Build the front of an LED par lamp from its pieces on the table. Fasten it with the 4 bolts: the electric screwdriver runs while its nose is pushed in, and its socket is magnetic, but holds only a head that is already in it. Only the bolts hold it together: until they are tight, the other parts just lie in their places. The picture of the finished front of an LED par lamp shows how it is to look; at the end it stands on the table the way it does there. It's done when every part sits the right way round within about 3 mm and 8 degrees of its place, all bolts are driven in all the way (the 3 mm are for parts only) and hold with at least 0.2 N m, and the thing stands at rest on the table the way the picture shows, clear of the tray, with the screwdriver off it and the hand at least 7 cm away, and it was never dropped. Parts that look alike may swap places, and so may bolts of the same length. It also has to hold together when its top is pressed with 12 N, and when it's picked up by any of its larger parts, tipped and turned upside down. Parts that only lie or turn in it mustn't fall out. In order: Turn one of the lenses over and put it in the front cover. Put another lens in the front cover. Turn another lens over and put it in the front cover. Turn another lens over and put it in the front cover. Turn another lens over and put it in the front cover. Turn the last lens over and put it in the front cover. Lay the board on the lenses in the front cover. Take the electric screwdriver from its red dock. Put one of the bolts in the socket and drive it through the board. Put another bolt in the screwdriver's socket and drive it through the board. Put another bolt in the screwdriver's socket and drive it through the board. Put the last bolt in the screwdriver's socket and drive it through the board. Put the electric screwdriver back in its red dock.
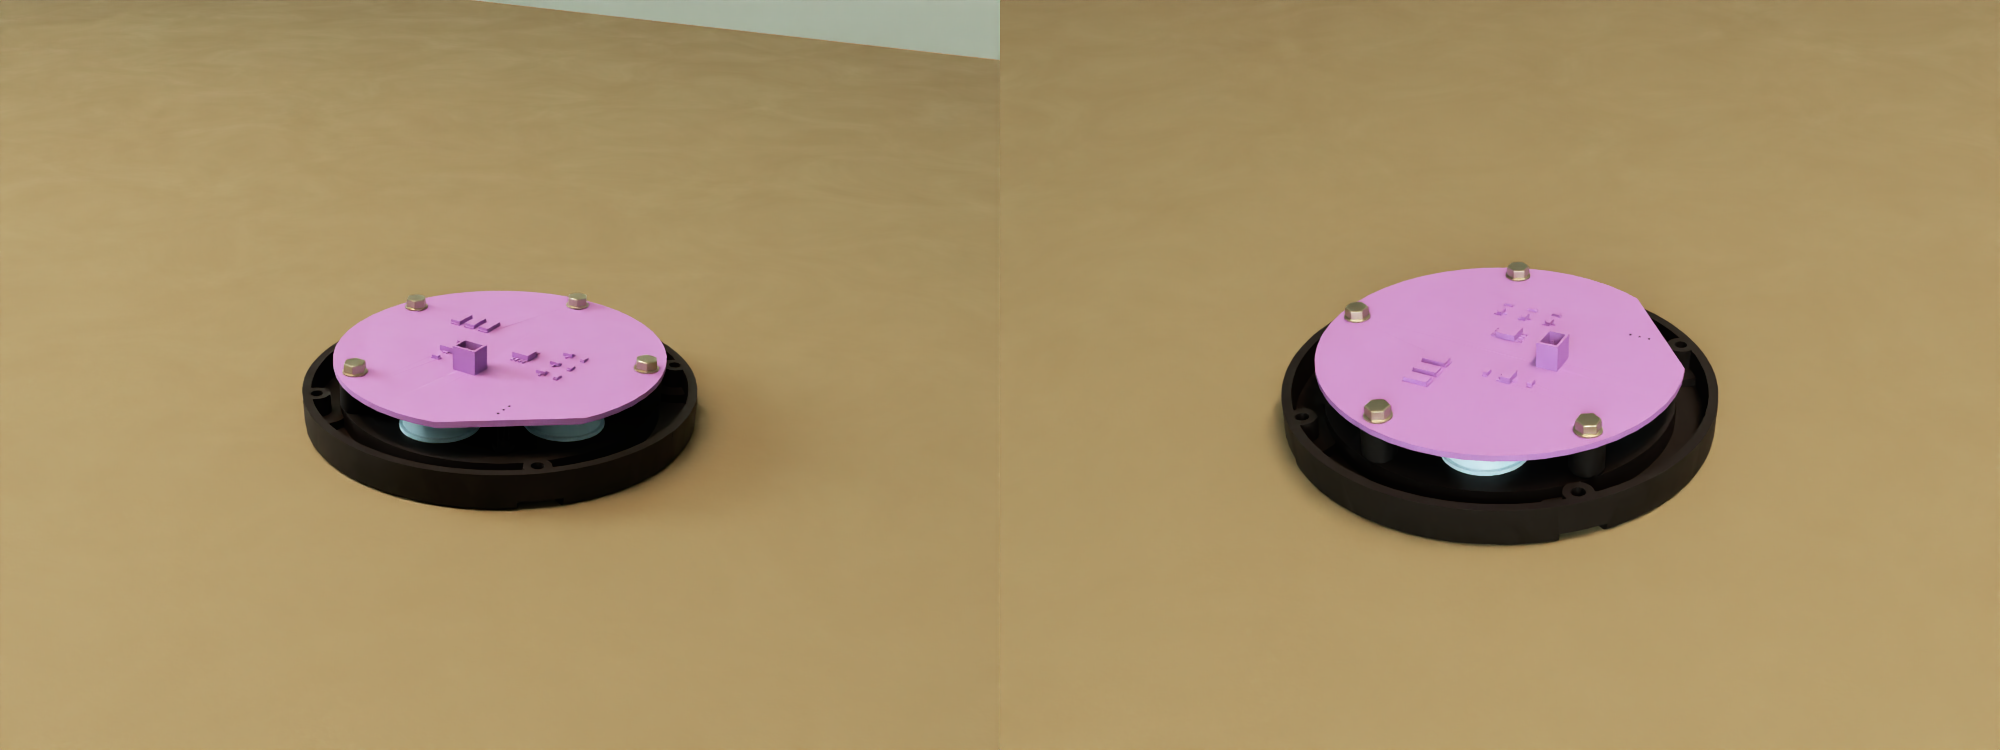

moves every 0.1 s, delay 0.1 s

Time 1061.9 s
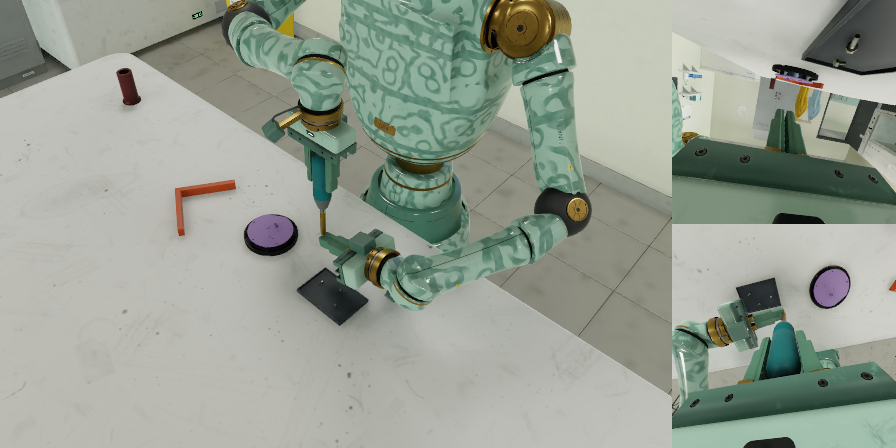C545 R494664440501600501428500569033e460623502 L495697440429523567431501427002e598671434

R500505501 L500497501504500504500
R500505500 L499497501505500505500
R500504500 L499497501506500506500
L500496501506500507500
L500496501506500507500
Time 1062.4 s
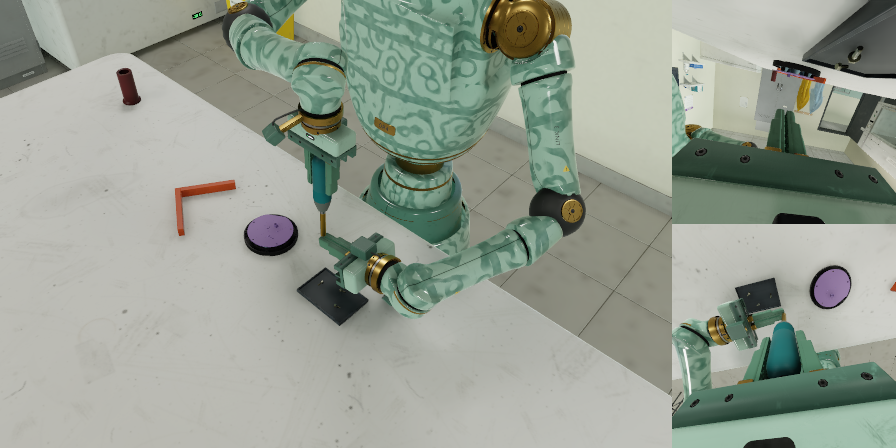C545 R494665440501600500428500569033e460624502 L495697440428512568431501427002e596674437

R500503501 L499497501505500506500e493509509
L499497501505500505500
L500498501503501504500e494507508
L500497500502500502507
L500497501501500501500
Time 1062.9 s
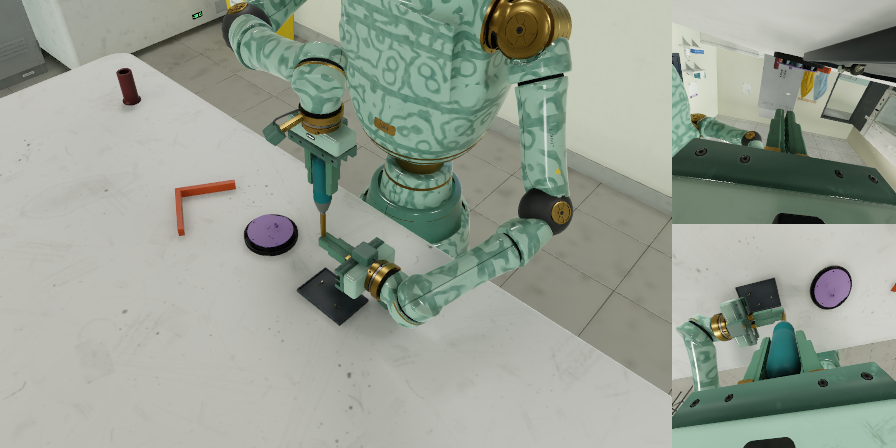C545 R494665440500600500427500569033e460624502 L495697440428503569431501428003e593677440

hold
hold
R500502500 L500498500
R500500500
R500499500 L500497501
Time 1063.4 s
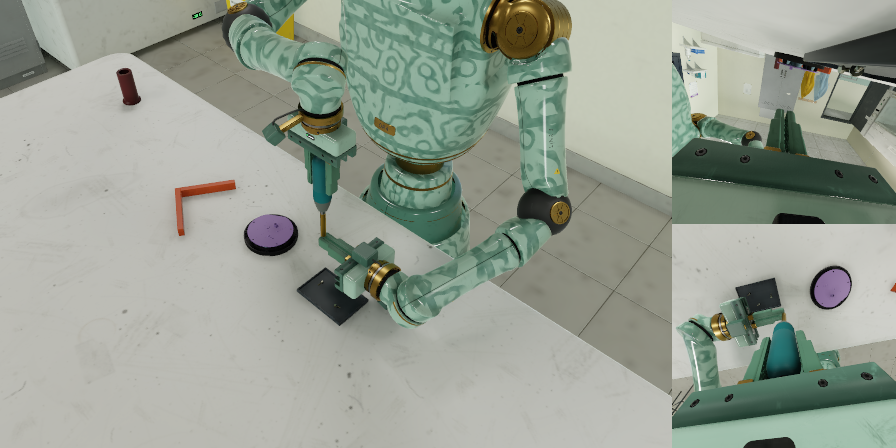C545 R494665440501600500427500569033e460624502 L495697440428503569431501428003e593677440

R501498501
R500498501
hold
L501499501500500500507
hold
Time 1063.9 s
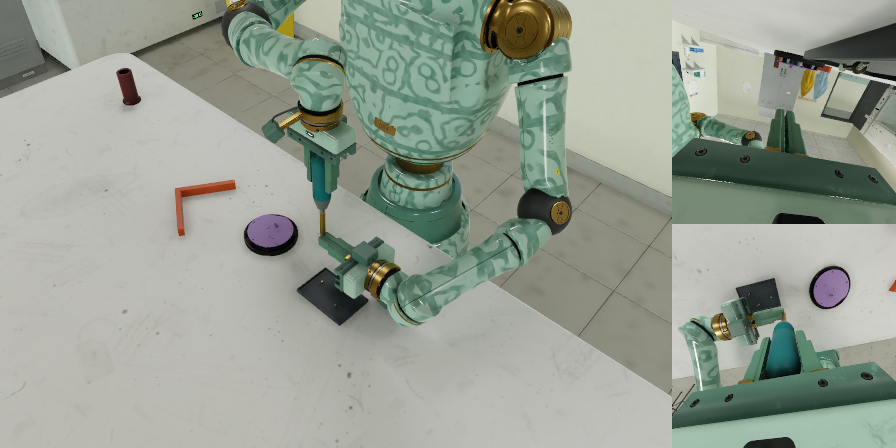C545 R494664440501600500428500569033e460623502 L495697440428503569431501428002e593677440

hold
hold
hold
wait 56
L500498500500500501516
L500499500
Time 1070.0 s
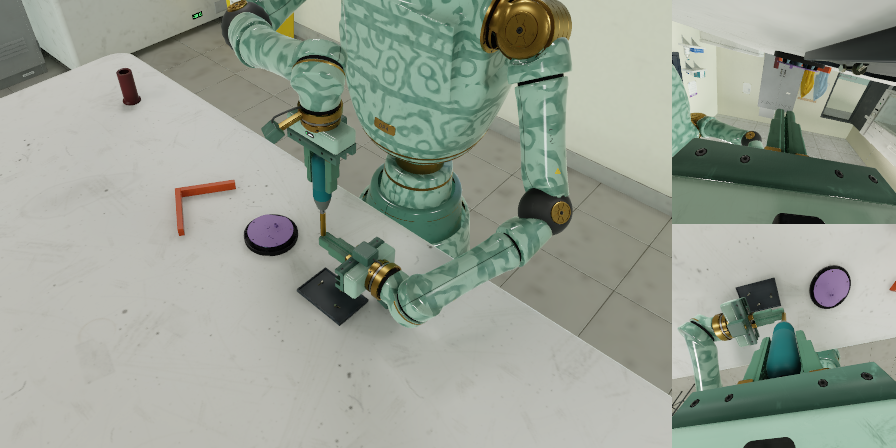C545 R494664440501600500428500569033e460623502 L495697440428503569431501428003e593677440

L500500501500500500500
hold
hold
R498497502
R494497506500499500500e494504504 Le498504505
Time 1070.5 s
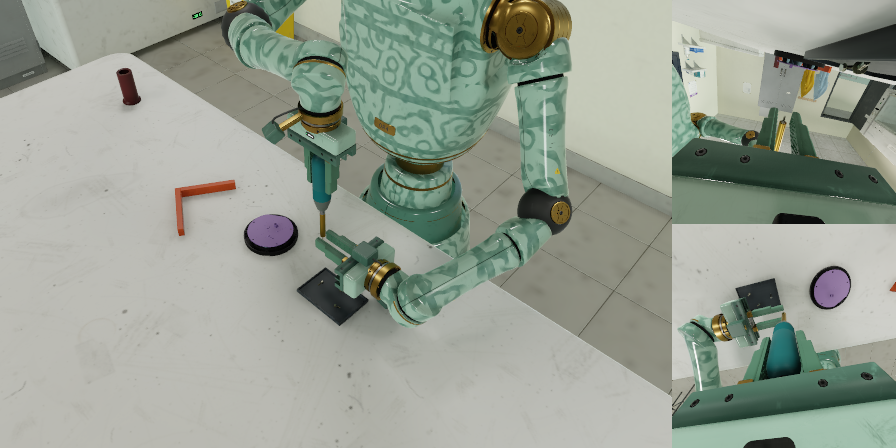C545 R494664440500600500428500569033e459624502 L495697440428503569431501428018e593677440

R485499510500496500500 L500501500
R475502514500493500500 L499502501e497505506
R466505515500489500500 L497503503498500498500
R460507515501484500500 L493504507495500494497
R456508515501481500500 L486505512490500490500
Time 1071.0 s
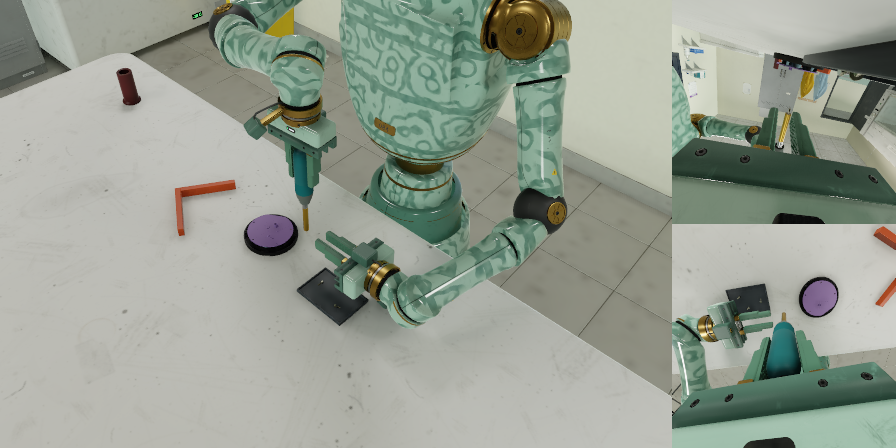C545 R482666446500600499419501559033e449629510 L494698441428505569431501428018e592679442

R455509515500480500500e480519523 L480507516486500486497
R459511513500482500500 L477508518484500483500
R465513511500484500500 L477508518484500482497
R474514508500489501500 L481508514486499485500
R484515505500493501500 L486509510489499489497e486497495
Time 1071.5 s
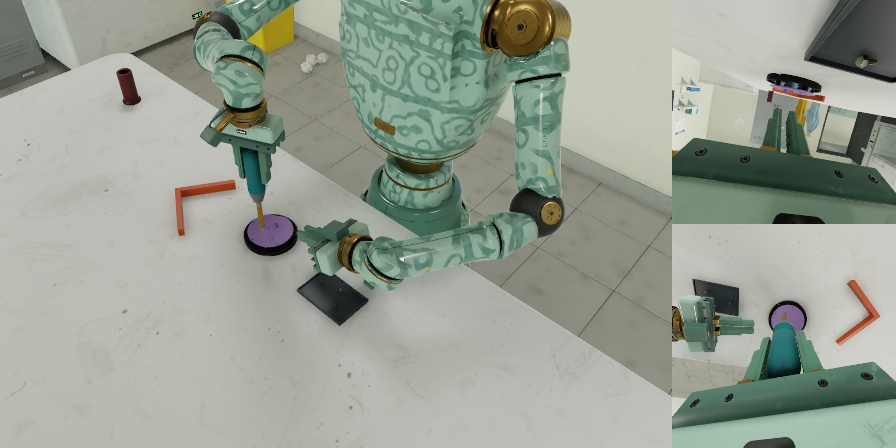C545 R461672453501600500404501530033e441638520 L482702450435542564431502428008e586675436

R493512502 L493509506493500493500
R498508501500499500500 L498507503
R500504500 L500504502
L500502501
hold
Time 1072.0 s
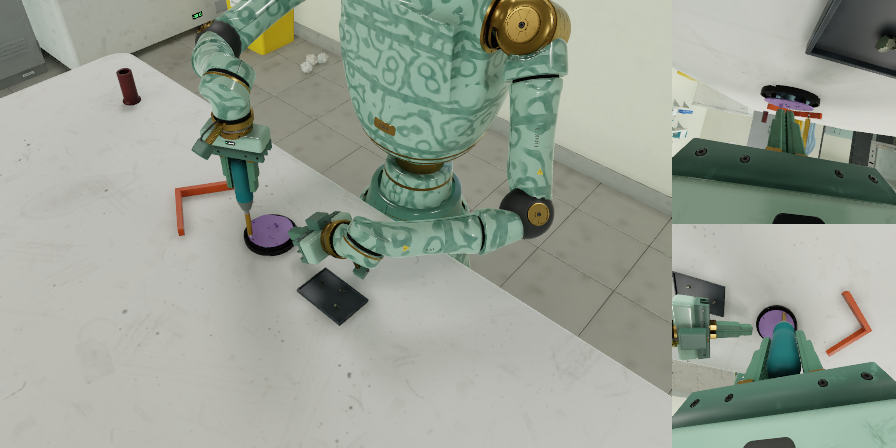C545 R457678453501600500403501525033e442642522 L479706452439552559431501428001e583675436

hold
hold
hold
hold
hold
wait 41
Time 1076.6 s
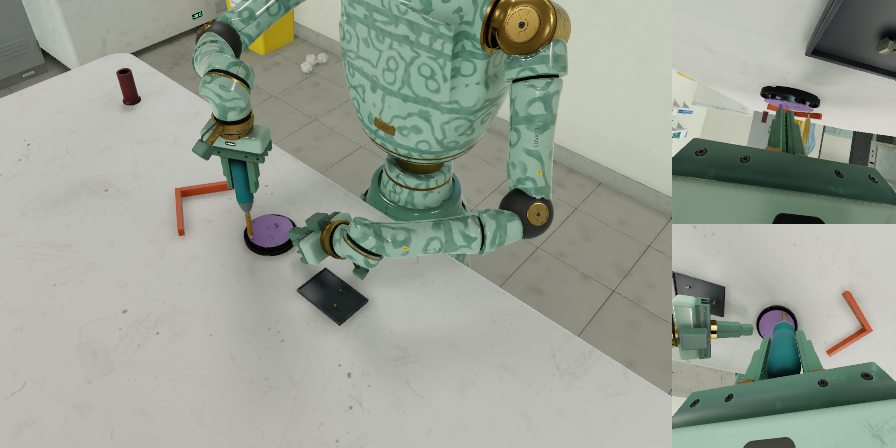C545 R457678453501600500403501526033e442642522 L479706452439552559431501428001e583675436

R501499501 L498499503
R502499501 L495500506
R502500501 L490501511
R502500500 L485502516
R502500500 L485503516
R501501501 L488504513
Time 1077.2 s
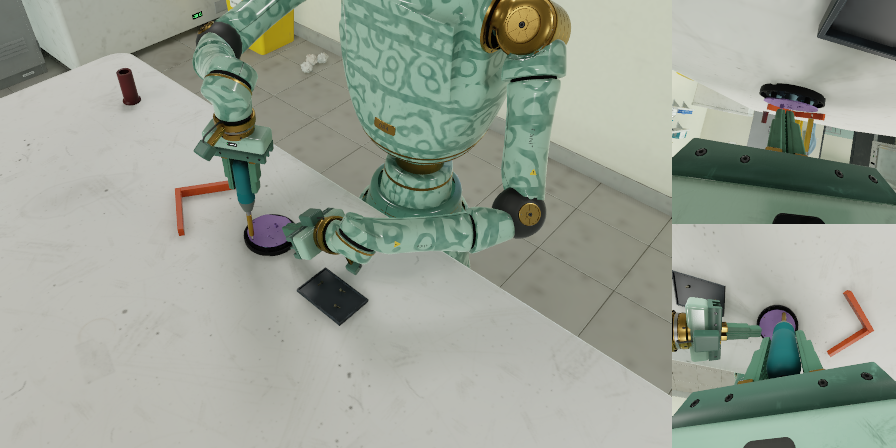C545 R458678453501600500403501525033e442643522 L474707457439552560431501428001e578676439

R501501501 L493506508
L497507505
R501500500 L500507502
L501505500
R500500500 L501505500
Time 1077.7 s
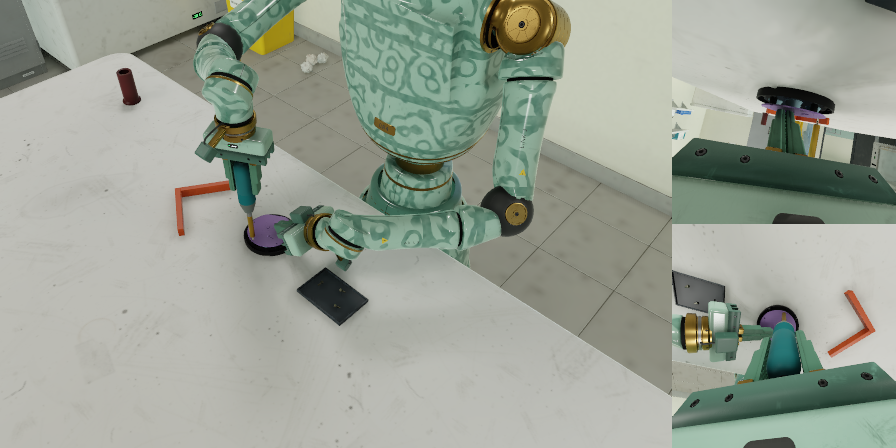C545 R458679453501600500403501526033e442643522 L472709460438552560431501428001e576678440

L501506500
L502507500
R502499500 L502508500
R501499501
R499499501
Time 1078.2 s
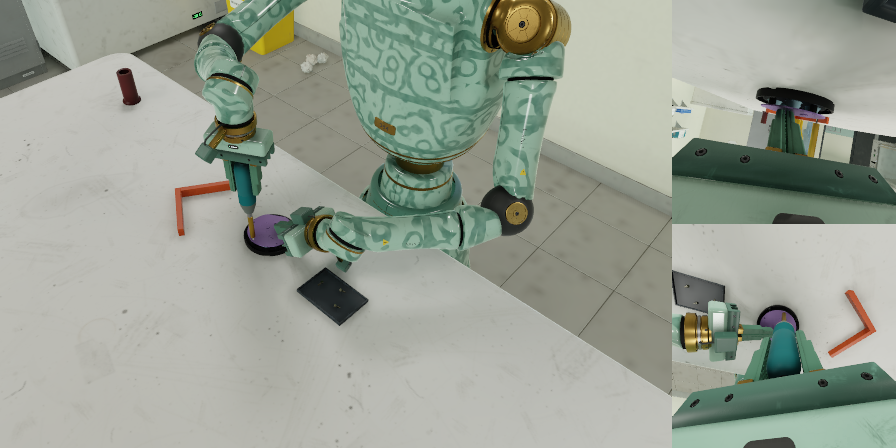C545 R459679454500600500403500526033e442643522 L472710460438550560431501428001e576678441

R498500500
R500500498
R501499499
R501498501
R500499501
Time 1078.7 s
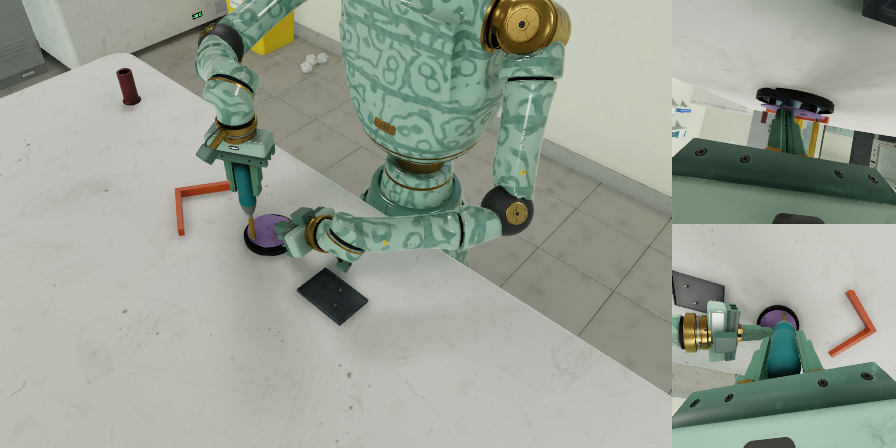C545 R459680454500600500403500526033e442643522 L472710460438550560431501427001e576678441

hold
R500500499
hold
hold
hold
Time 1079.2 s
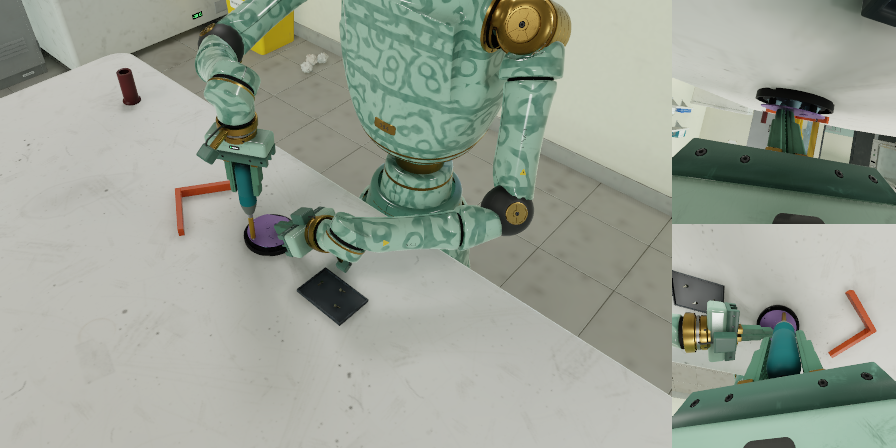C545 R459680454500600500403500526033e442644522 L472710460438550560431501427001e577678441

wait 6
R499501500e502504500
R499502500
R500503500
R501502500
R501503500
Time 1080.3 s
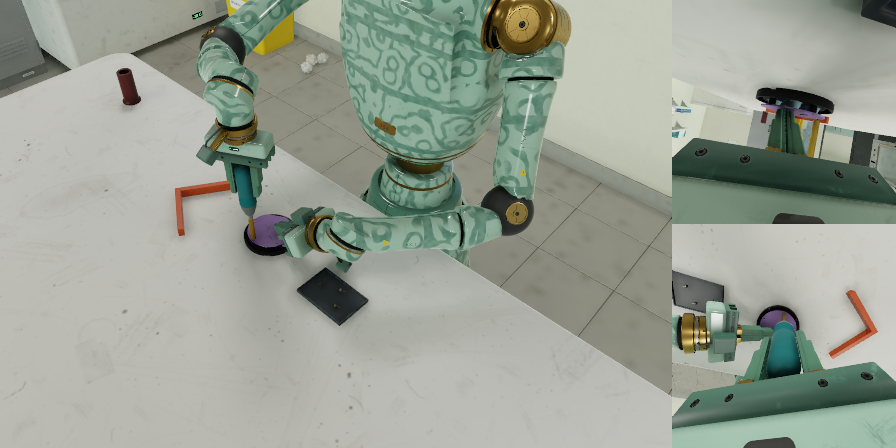C545 R459681454500600500403500526033e443645522 L472710460438550560431501427001e577678441

R500503501
R499503501
hold
R498503499
hold
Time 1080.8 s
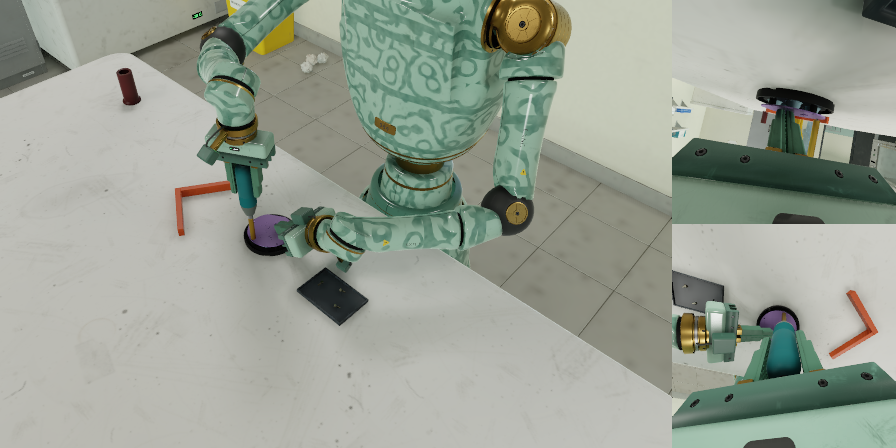C545 R458681453501600500403501525033e443645522 L472710460438550560431501427001e577678441

R499502499
R501503499
R501503500
hold
R500503502
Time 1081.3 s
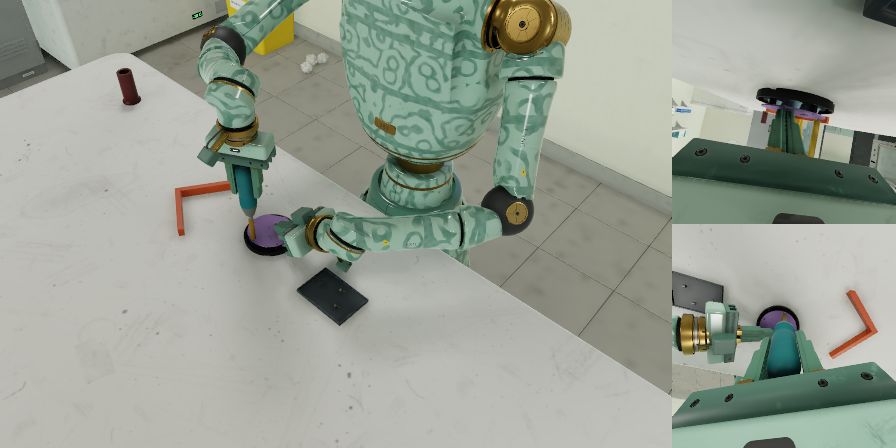C545 R459681454500600500403500525033e443645522 L472710460438550560431501427001e576678441

hold
R499503500
hold
hold
hold
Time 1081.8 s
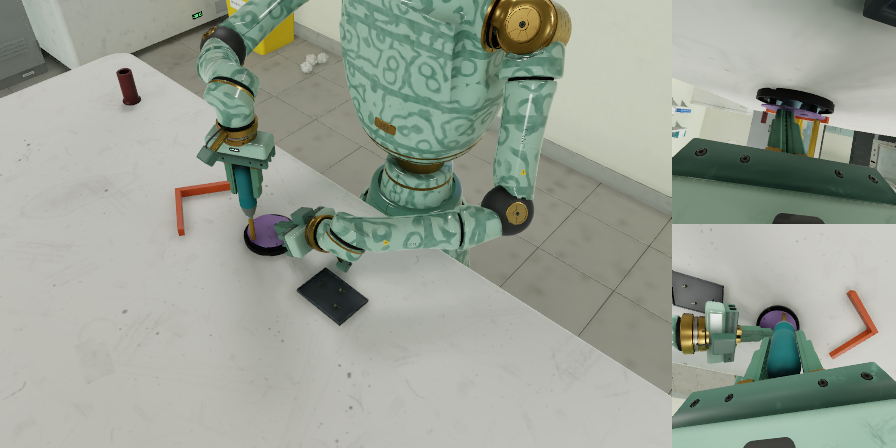C545 R459681454500600500403501525033e443645522 L472710460438550560431501427001e577678441

hold
R499504500
hold
hold
hold
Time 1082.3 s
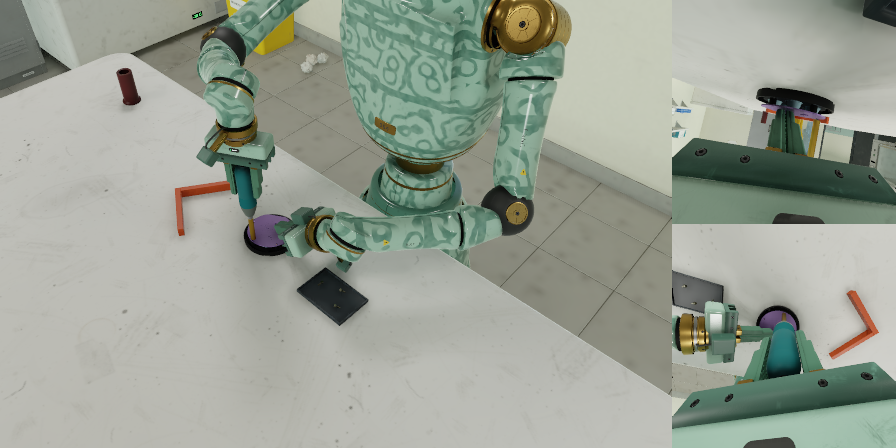C545 R459681454501600500403501525033e443646522 L472710460438550560431501427001e577678441

hold
hold
hold
hold
hold
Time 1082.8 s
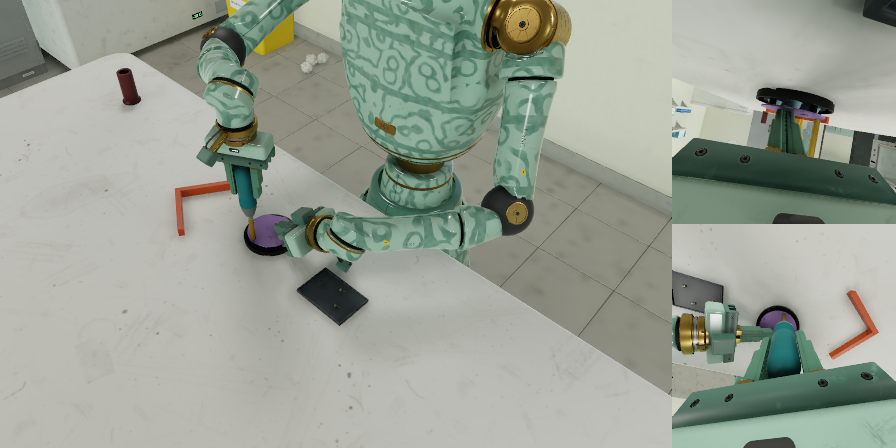C545 R459681454501600500403501525033e443646522 L472710460438550560431501427001e577678441

R500504500
hold
hold
hold
hold
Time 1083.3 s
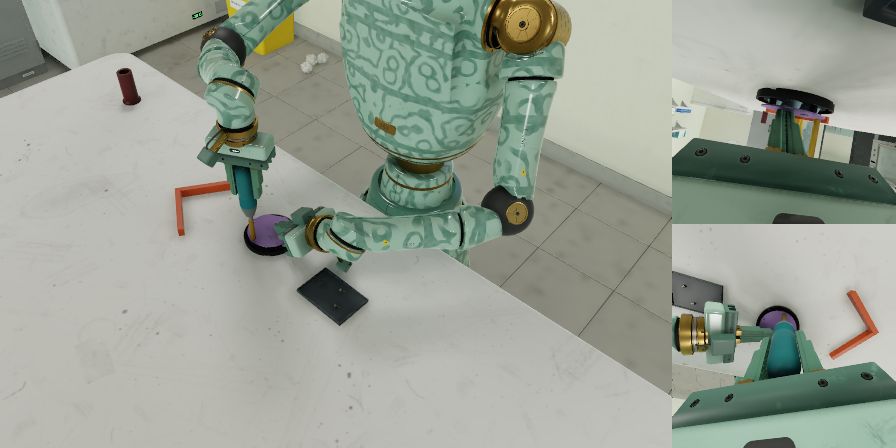C545 R459682454500600500403500525033e443646522 L472710460438550560431501427001e576678441

hold
hold
hold
hold
R499504500
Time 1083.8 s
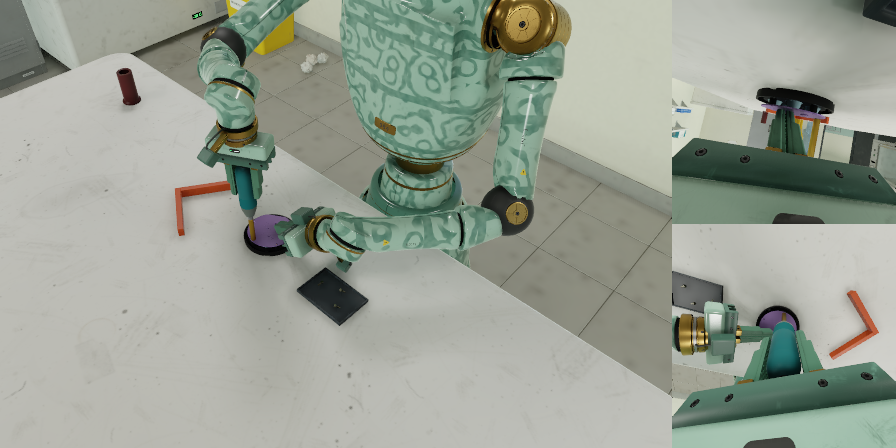C545 R459682454500600500403500525033e443646522 L472710460438550560431501427001e576678441

hold
hold
hold
hold
hold
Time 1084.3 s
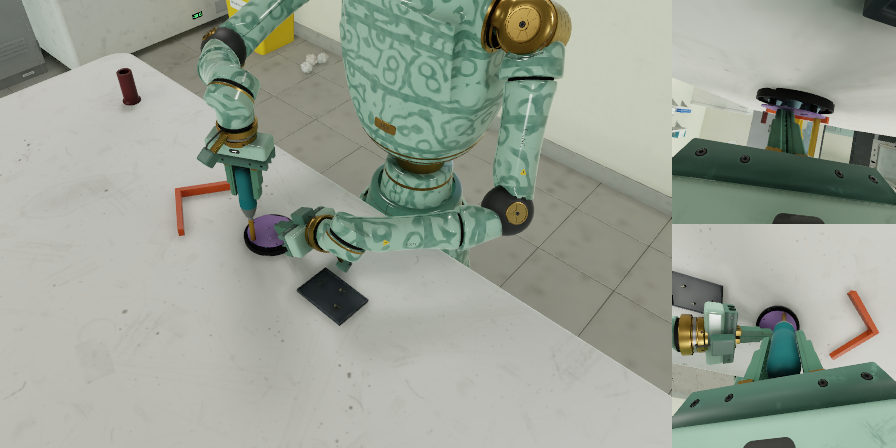C545 R459682454501600500403501525033e443646522 L472710460438550560431501427001e576678441

hold
hold
hold
hold
hold
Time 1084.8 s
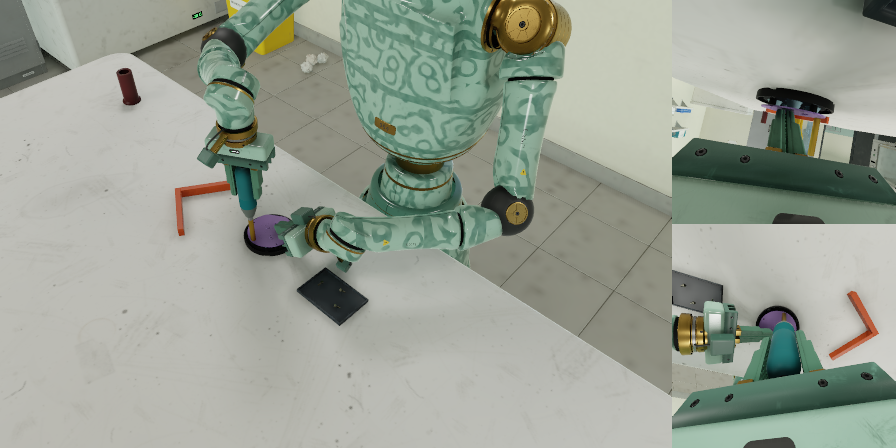C545 R459682454501600500403501525033e443646522 L472710460438550560431501427001e576678441

R500503500
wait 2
R500504500
hold
R500504500
R499504500
R499505500
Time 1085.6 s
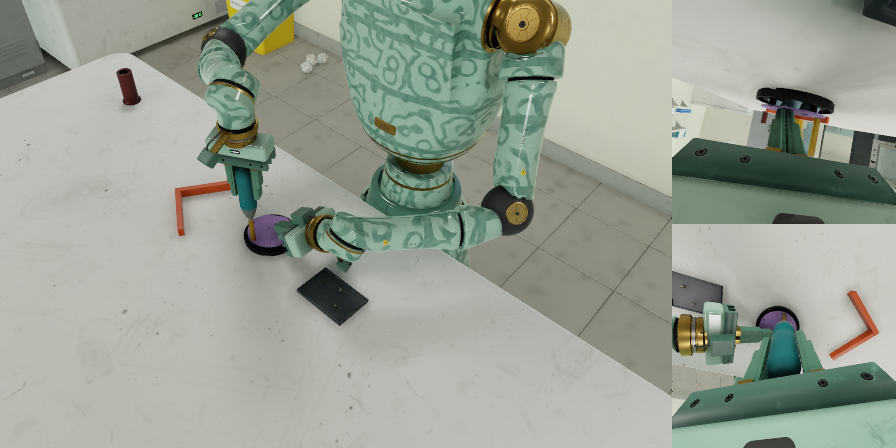C545 R459682454500600500403500525033e443646522 L472710460438550560431501427001e576678441

hold
hold
hold
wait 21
R500502500
R500500500
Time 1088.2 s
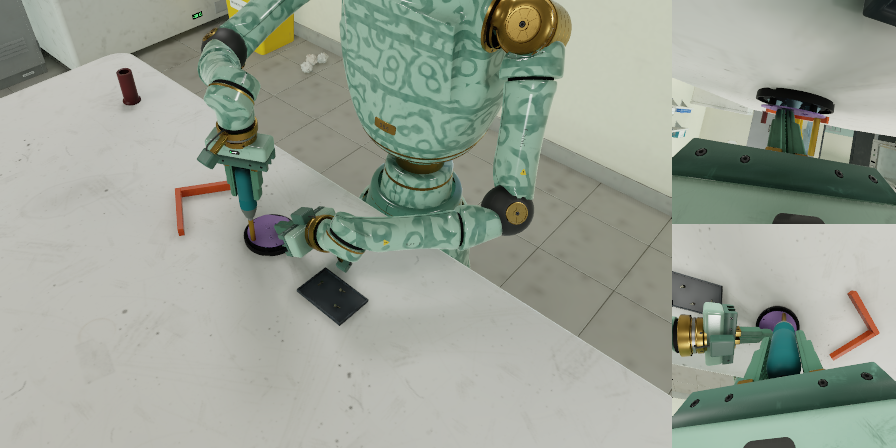C545 R459682453500600500403500525033e443646522 L472710460438550560431501427001e576678441

R500498500
R499495500
R499492500
R500485500
R500478500 L502506501
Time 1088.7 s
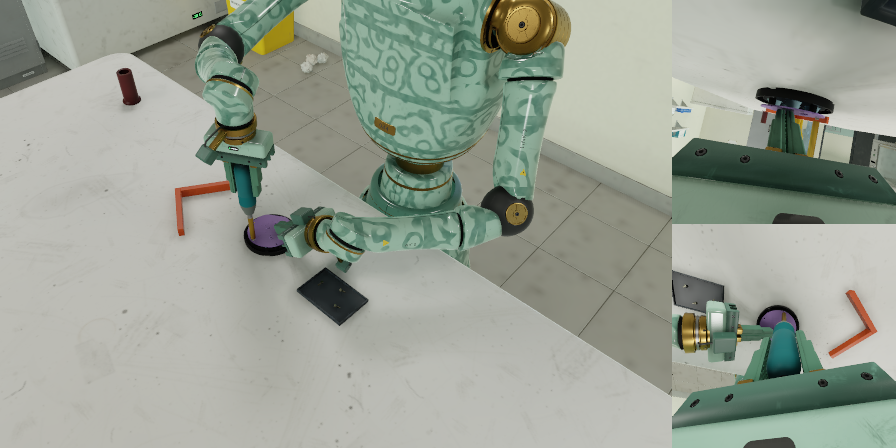C545 R458679454501600500403501526033e442643522 L472710460438550560431501427001e576678441

R500473500e495481496 L502503500
R500474500 L504497498
R500480500 L507491495
R500487503500502500500e493483502 L511483490498501500500
R499493507500506500500 L515480486496502500500
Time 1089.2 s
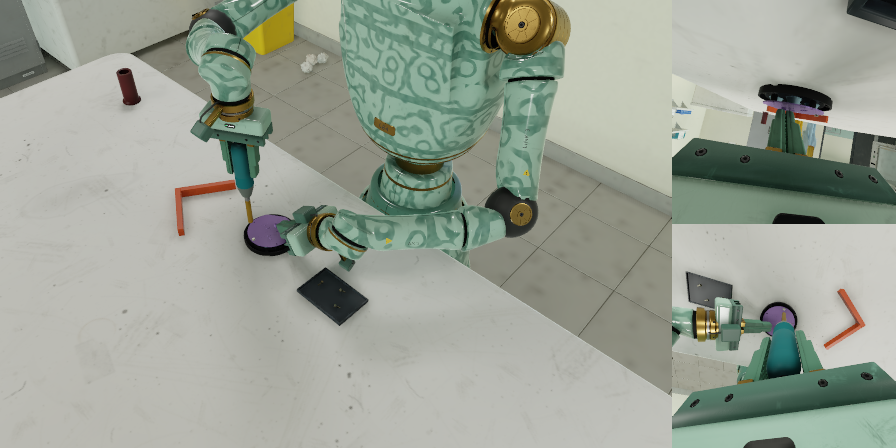C545 R458668454501600500404501527033e439634521 L474706458439552559431501428001e579676438

R498493513500511500500 L517484482492504501500
R498491518500515500500 L517489481488508501500
R497487524501519500500 L514495483483512502500
R496485527501522499500 L510500485479515502506
R496487525500521499500 L508502486476517502500
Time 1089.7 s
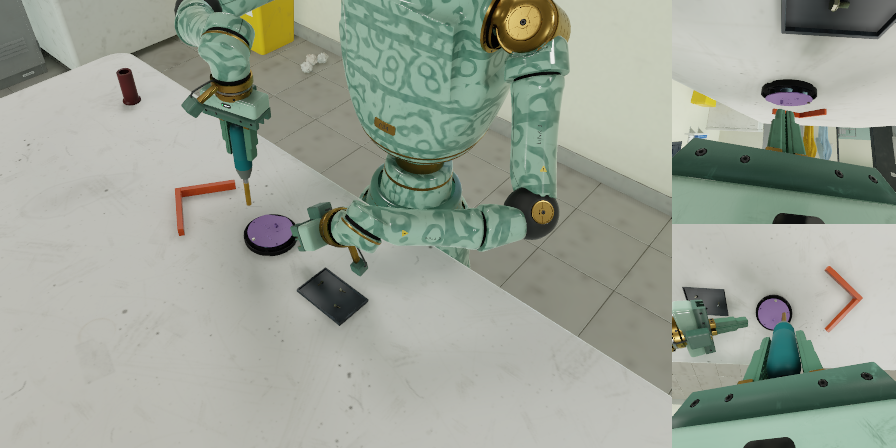C545 R457663464501600500416500554033e431626529 L482701449446565554420481443001e583669431

R497490520500517500500 L507503486476518501500
R499493514501511500500 L507504486476520500500
R499495508500507500500 L507505486477521499500
R499497504 L507504486478522499500e488492494
R500498502500501500500 L507503486479522498505
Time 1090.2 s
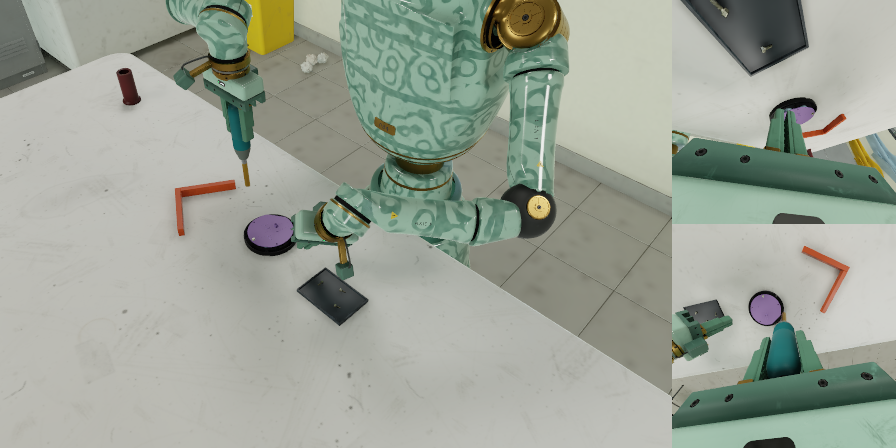C545 R456660471501600500427501569033e427621535 L485703441462584538408464488003e578664426

L507503486481523497500
L507502486482524496500
L507502486482525495500
L507502486483525494500
L507502486484525492500
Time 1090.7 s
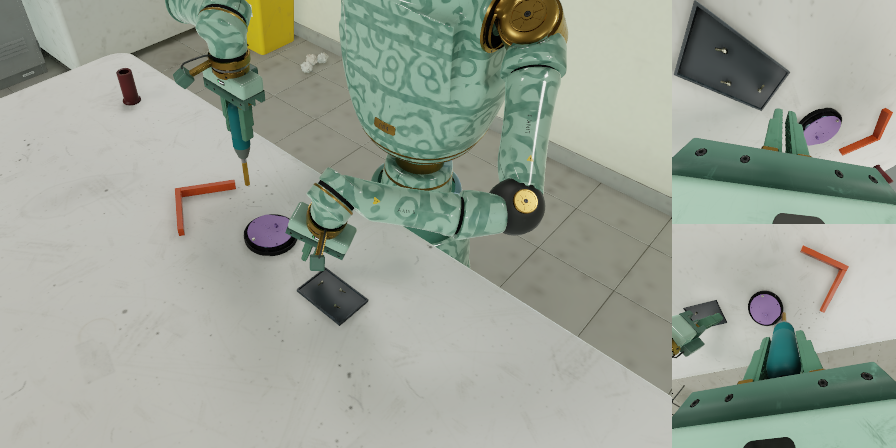C545 R456660471501600500427500569033e427621535 L489705434481596520412475541006e571658423

L507502487486525492505
L507504488488522492500
L506507489490519493500
L504510492493514495500
L503511495495509497500
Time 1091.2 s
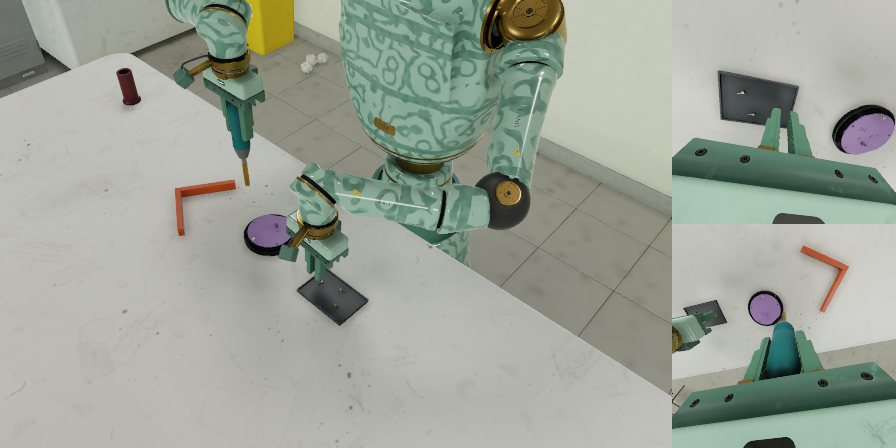C545 R456660471501600500427500569033e427621535 L492708428498600503433496574011e565656423

L502509498497505498500
L501506500
hold
hold
hold
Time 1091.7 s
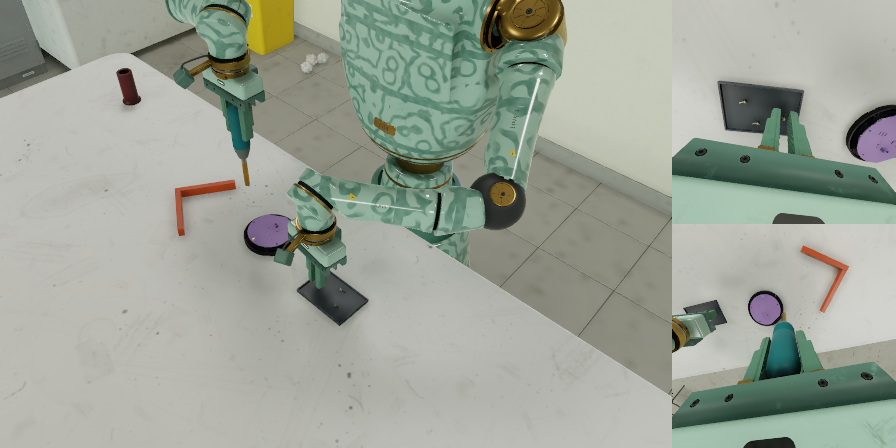C545 R456660471501600500427501569033e427621535 L492711427500600501436499577011e564657424

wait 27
L500500500500500500503
L500501501500501500500
L499503501500502500497
L499505501500502500500
L500506501500502500500e499507504
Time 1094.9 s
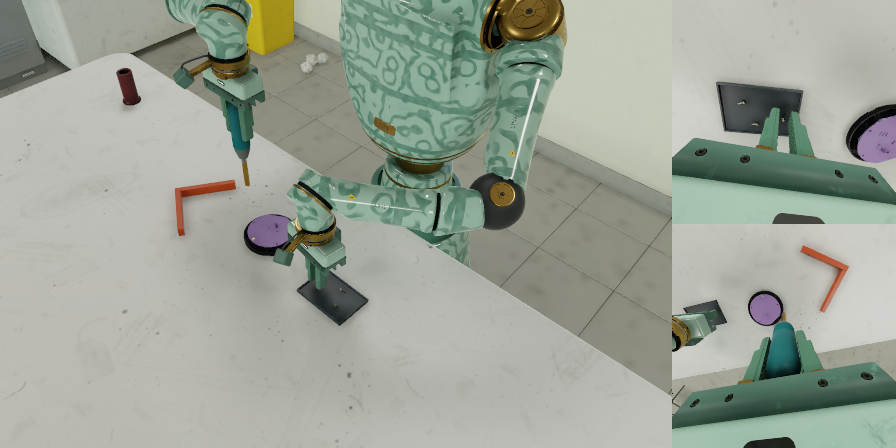C545 R456660471501600500427501569033e427621535 L492713427500600501437499578011e564657424

L500506501
L500505501
L500503500
L501503501500500500503
hold
